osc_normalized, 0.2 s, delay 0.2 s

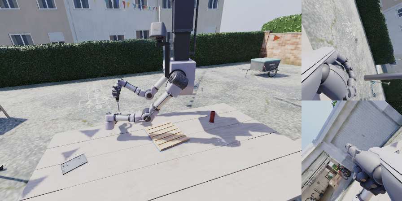R 496 39 335, -79 62 3, 62 79 6, 0, tips 65 95 80, 21 35 64, 5 32 59, -11 30 56, -27 40 69. L 545 -4 105, -56 -82 8, -72 53 44, 0, tips 16 -42 108, 21 -51 109, 5 -44 66, -12 -42 59, -27 -39 53. Base. Camera 165 1113 734, 7 -91 -41, -100 -5 -5

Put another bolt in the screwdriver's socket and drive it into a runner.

[0.000, 0.000, 0.000, 0.000, 0.000, 0.000, 1.00, 0.000, 0.000, 0.000, 0.000, 0.000, 0.000, 0.000, 0.000, 0.000, 0.000, 0.000, 0.000, 0.000, 0.000, 0.000, 0.000, 0.000, 0.000, 0.000, 0.000, 0.000, 1.00, 0.000, 0.000, 0.000, 0.000, 0.000, 0.000, 0.000, 0.000, 0.000, 0.000, 0.000, 0.000, 0.000, 0.000, 0.000, -0.041, -0.048, 0.071]
